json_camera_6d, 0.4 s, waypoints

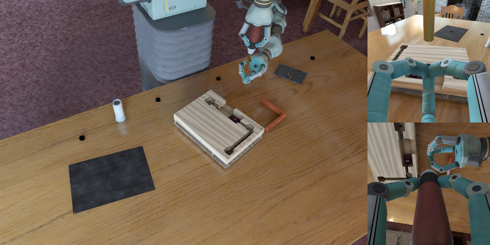R 259 -297 1076, 0 64 77, 97 -17 14, 26, tips 0 -22 145, 22 11 146, -14 9 143. L 253 -182 1218, -62 67 -40, -71 -70 -8, 0, tips 0 7 132, 7 -4 132, -6 -4 132. Base. Camera 1002, 1 -64 -77
{"right": {"position": [0.259, -0.297, 1.076], "rotation": [-0.223, -0.751, 0.621, 0.975, -0.174, 0.140], "gripper": 0.026, "thumb": [0.000, -0.022, 0.145], "index": [0.022, 0.011, 0.146], "middle": [-0.014, 0.009, 0.143]}, "left": {"position": [0.253, -0.182, 1.218], "rotation": [0.337, -0.234, -0.912, -0.708, -0.702, -0.082], "gripper": 0.000, "thumb": [0.000, 0.007, 0.132], "index": [0.007, -0.004, 0.132], "middle": [-0.006, -0.004, 0.132]}, "base": [0.000, 0.000, 0.000]}

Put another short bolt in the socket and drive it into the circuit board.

{"right": {"position": [0.258, -0.304, 1.066], "rotation": [-0.223, -0.752, 0.621, 0.975, -0.174, 0.140], "gripper": 0.011, "thumb": [-0.002, 0.001, 0.132], "index": [-0.008, -0.007, 0.125], "middle": [0.012, -0.005, 0.124]}, "left": {"position": [0.253, -0.183, 1.219], "rotation": [0.337, -0.234, -0.912, -0.707, -0.702, -0.081], "gripper": 0.000, "thumb": [0.000, 0.004, 0.130], "index": [0.002, -0.001, 0.129], "middle": [-0.002, -0.002, 0.129]}, "base": [0.000, 0.000, 0.000]}
